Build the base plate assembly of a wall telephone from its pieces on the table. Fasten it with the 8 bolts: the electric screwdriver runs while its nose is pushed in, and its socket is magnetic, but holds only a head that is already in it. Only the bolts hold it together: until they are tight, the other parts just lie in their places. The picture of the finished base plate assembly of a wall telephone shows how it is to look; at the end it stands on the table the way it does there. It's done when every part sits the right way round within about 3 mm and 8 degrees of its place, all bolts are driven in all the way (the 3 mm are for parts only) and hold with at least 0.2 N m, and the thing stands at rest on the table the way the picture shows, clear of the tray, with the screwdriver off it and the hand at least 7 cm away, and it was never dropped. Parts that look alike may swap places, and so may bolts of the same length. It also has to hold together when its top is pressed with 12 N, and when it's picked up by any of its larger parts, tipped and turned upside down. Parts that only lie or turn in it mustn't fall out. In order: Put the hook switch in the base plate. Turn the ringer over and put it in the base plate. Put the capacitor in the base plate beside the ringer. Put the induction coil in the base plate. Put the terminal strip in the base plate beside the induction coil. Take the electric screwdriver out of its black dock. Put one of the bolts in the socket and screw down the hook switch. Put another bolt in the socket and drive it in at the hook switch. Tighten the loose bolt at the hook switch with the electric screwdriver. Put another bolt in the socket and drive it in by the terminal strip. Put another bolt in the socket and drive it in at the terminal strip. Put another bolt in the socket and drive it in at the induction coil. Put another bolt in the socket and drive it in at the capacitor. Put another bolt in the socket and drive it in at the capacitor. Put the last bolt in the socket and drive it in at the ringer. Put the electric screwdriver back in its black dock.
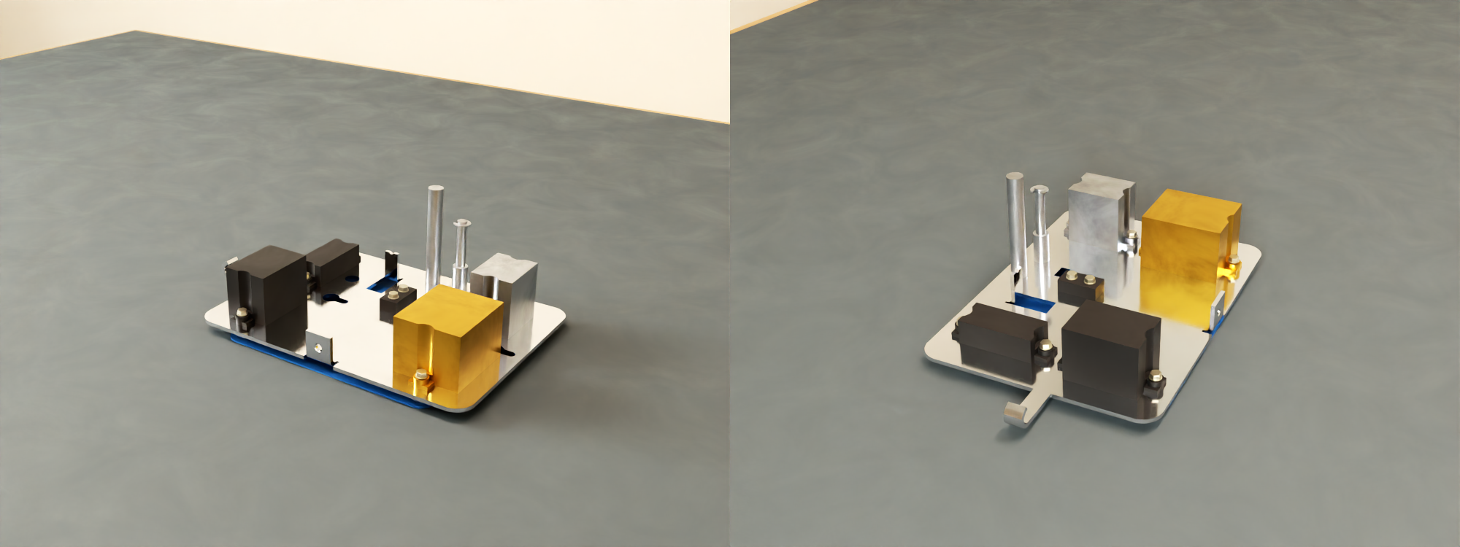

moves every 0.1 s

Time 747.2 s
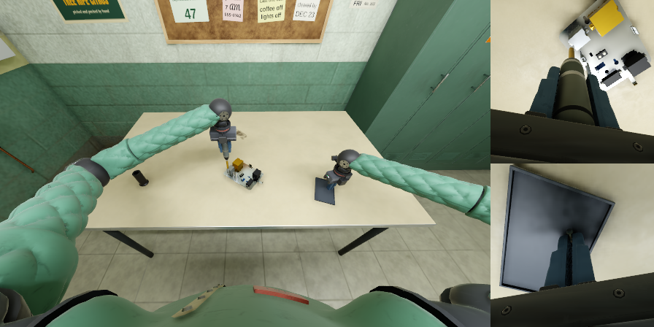C548 R608681367499600499597502523004e680590270 L473635391500600503600500501029e365606330 E499547

R499499499500500500497
hold
hold
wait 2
R499499499500500499509
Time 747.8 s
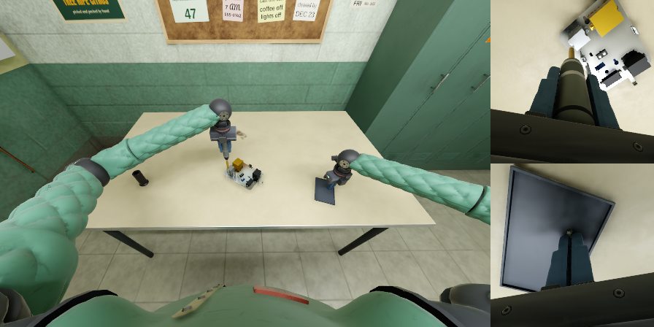C548 R608681367499600499597502523002e680590270 L473635391500600503600500501029e365606330 E499547

hold
hold
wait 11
R500498499
R500497499
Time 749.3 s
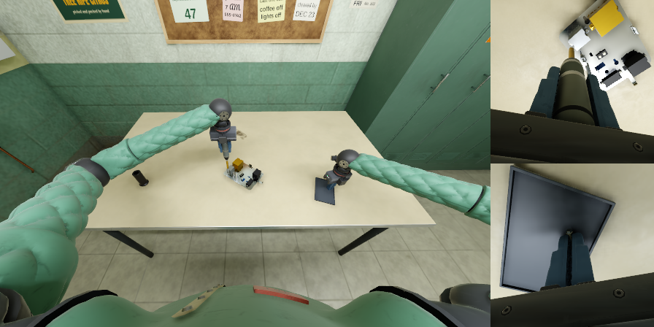C548 R608681367499600499597501523002e680590270 L473635391500600503600500501029e365606330 E499547

R499494499500501501500
R496491499499504501500
R493489501498508502500
R488490504496516504500
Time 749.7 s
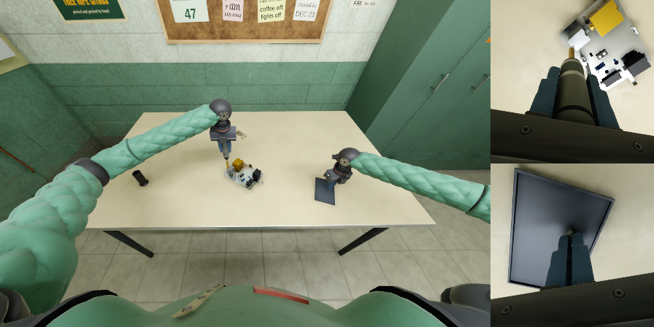C548 R607679368497600497598503517003e680590270 L473635391500600503600500501029e365606330 E499547

R484492506494524505500
R479494507491530506500
R476494508490533507500
R475494508488534506500
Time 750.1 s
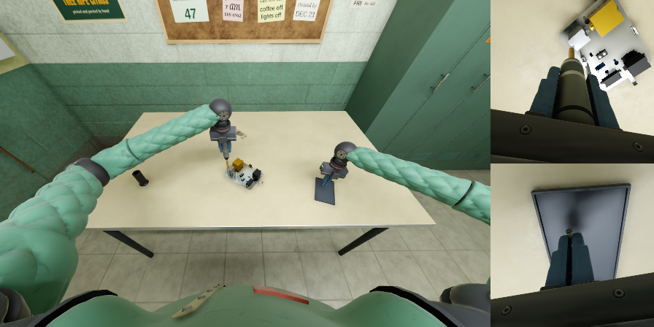C548 R599676370486598489596511476003e677594275 L473635391500600503600500501029e365606329 E499547

R475494508487534505500
R476494508486533504500
R475494509485533503500e484515521
R475494510483533502500
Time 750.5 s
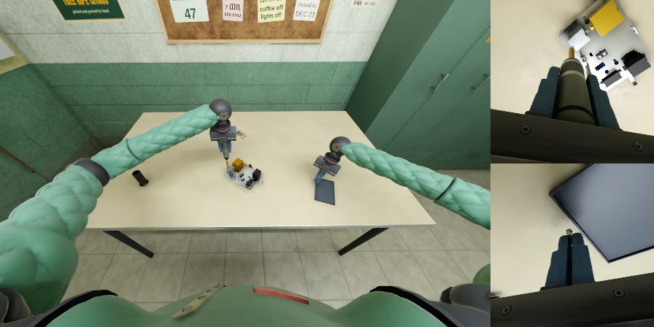C548 R590675374473594481576508436003e672600281 L473635391500600503600500501029e365606329 E499547

R476493510482532501500
R476493509481531501500
R477494509481530500500
R477494509480530499500
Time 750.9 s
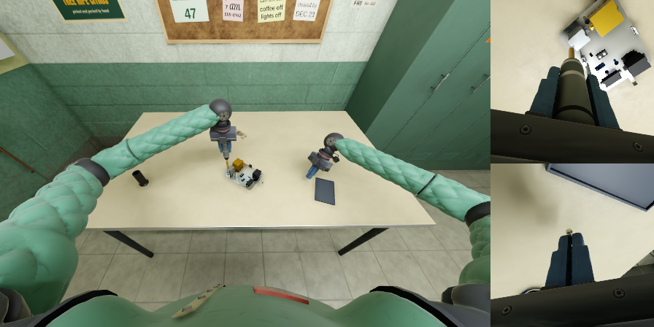C548 R579673379459586470534484407003e666606288 L473635391500600503600500501029e365606329 E499547

R476493509478529498500
R475493509477528497500
R475494509476527497500e480511522
R477493509475526496500
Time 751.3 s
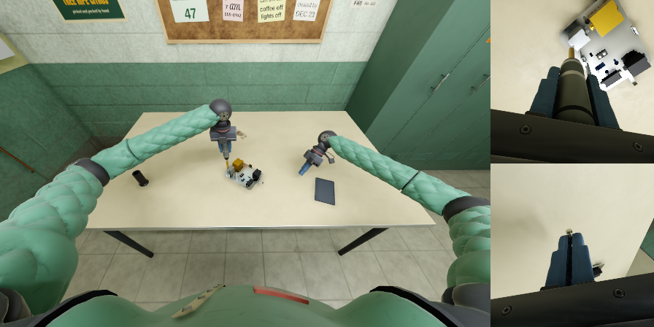C548 R569670383448576462495453412003e660610295 L473635391500600503600500501029e365606329 E499547

R478492509474526496500
R477492508474524495500
R476493507472523494500
R475493508471522494500
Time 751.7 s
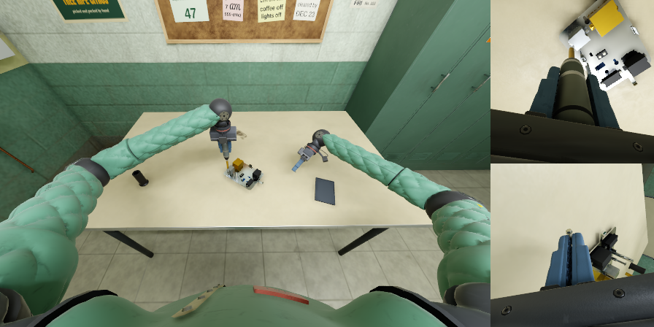C548 R560668387438564455463425445003e653614301 L474635391500600503600500501029e365606329 E499547

R477493509471521493500e477507522
R477493510471519493500
R476492510470518492500 L501498499
R476493509468517492500 L504497500e506496507
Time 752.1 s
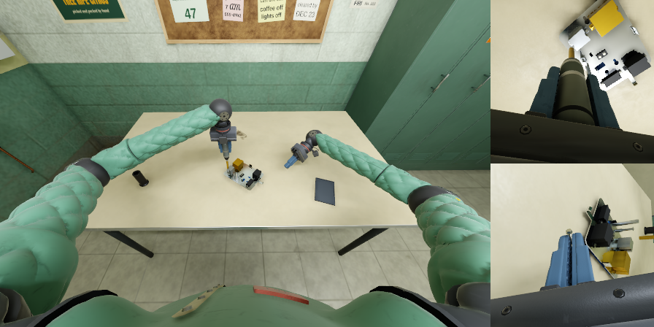C548 R550666391430550449446416493003e646616308 L474635391500600503600500501029e365606329 E499547

R477492510468516491500 L510495502e508489512
R478493510468514491500 L521493504e516485518
R477492510467513491500 L531491507
R477493509467511490500 L537489508
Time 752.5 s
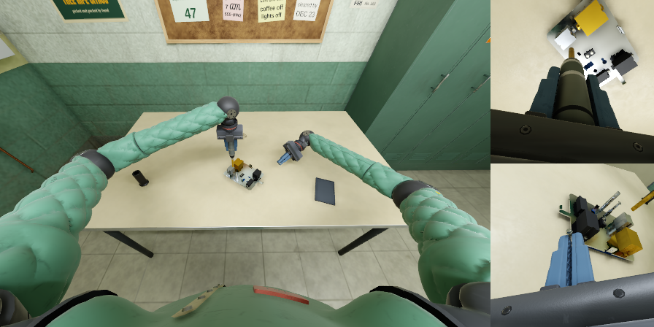C548 R541663396424533444440433543003e638618314 L482634393500600503600500501029e371601335 E499547

R477492509467510490500e473503522 L542488508
R477491509466508490500 L545486509e543491525
R479492509466507490500 L546486511e540476528
R480495508469505491500 L544485511e540476526
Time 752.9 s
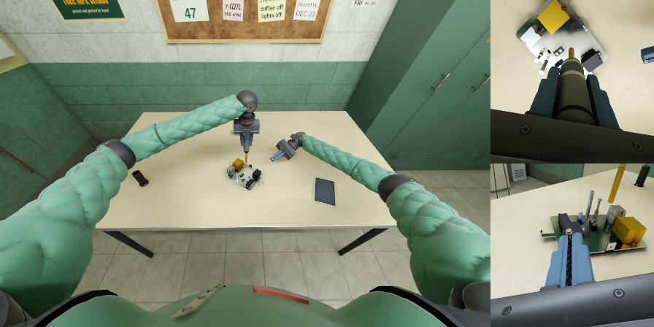C548 R533661400421518441439466572003e629619321 L498630396500600502600500501029e387597345 E499547

R484500507474504492500 L545485511
R489508504483502494500 L543487510
R493514502490501497500 L541487510
R495513500 L533491509
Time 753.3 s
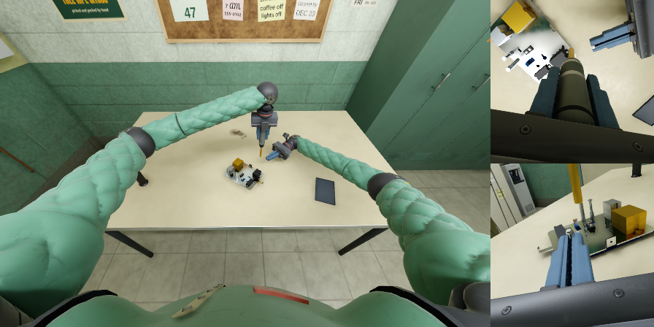C548 R527664403419505441441499581003e622621324 L519624402500600502600500501029e404591352 E499547

R497508499499500499500 L523496507
R497502499 L512500503e517498504
L504501500
L500499499
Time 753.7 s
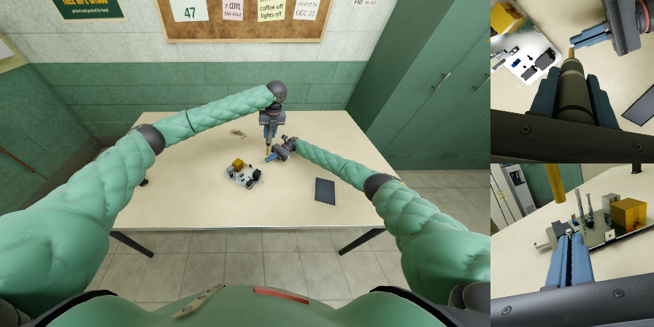C548 R526667403419505441441500581003e620622324 L526625404500600503600500501029e410590354 E499547

hold
hold
hold
hold
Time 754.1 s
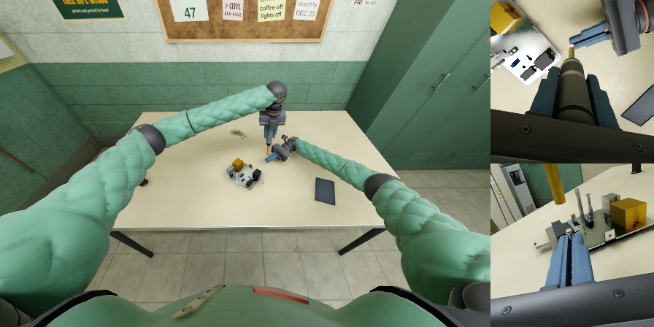C548 R526667403419505441441500581003e620622324 L526625404500600503600500501029e411590354 E499547

L499498499
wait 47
L499498499
L500500499
L500504499
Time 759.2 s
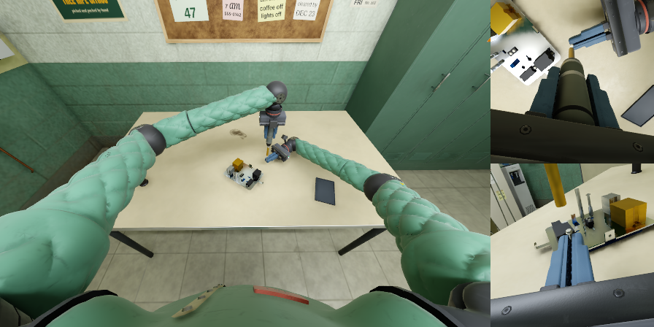C548 R526667403419505441441500581003e620622324 L526625404500600503600500501029e411591354 E499547

L500508499
L499509499
L499508499
L499506499
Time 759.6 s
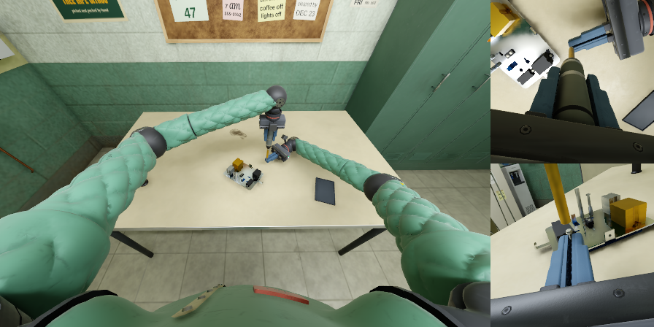C548 R526667403419505441441500581003e620622324 L527630404500600503600500501029e411593353 E499547

L499504499
L499502498
L499501498
L499501499
